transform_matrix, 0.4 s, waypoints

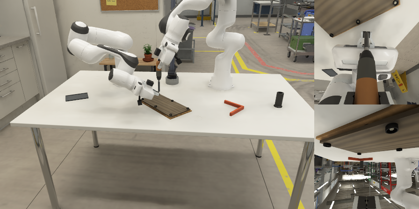R 494 -46 877, -23 86 -46, -97 -26 0, 2. L 490 -31 1041, 15 -45 -88, 95 32 0, 30. Camera 1842 160 1439, -90 -14 -42, -14 99 -3
right matrix: 0.122 -0.966 -0.227 0.494 -0.446 -0.258 0.857 -0.046 -0.887 -0.003 -0.462 0.877; gripper: 0.002
left matrix: -0.276 0.949 0.152 0.490 0.834 0.315 -0.453 -0.031 -0.478 0.001 -0.879 1.041; gripper: 0.030

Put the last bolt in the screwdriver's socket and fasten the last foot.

right matrix: 0.122 -0.966 -0.227 0.493 -0.446 -0.258 0.857 -0.046 -0.887 -0.003 -0.462 0.877; gripper: 0.000
left matrix: -0.338 0.922 0.191 0.488 0.807 0.388 -0.445 -0.030 -0.484 0.003 -0.875 1.042; gripper: 0.000
